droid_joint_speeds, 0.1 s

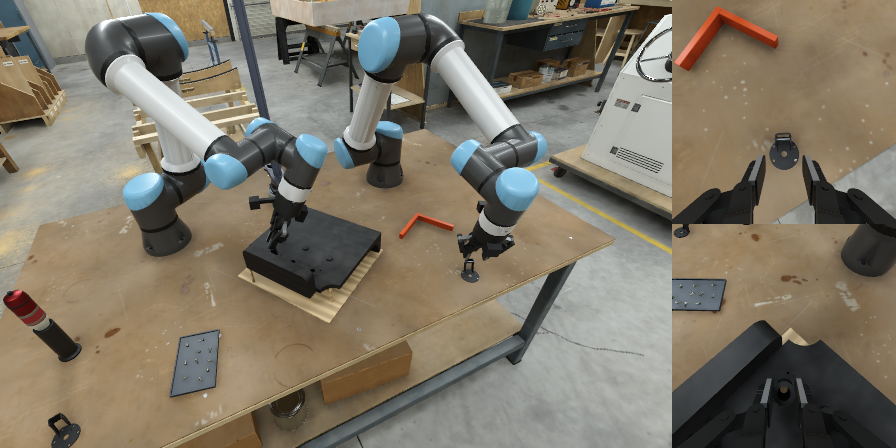R joints 36 11 109 99 108 -39, 373 -120 135, -10 -46 -88, -98 20 1, 22. L joints -3 27 93 105 100 148, 632 359 91, -28 15 -95, 50 87 -1, 40. Camera 1076 -218 724, -72 29 -63, 41 91 -5

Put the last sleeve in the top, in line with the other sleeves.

[0.00, 0.02, 0.03, 0.05, 0.00, 0.00, 1.00, 0.00, 0.00, 0.00, 0.00, 0.00, 0.00, 0.53]
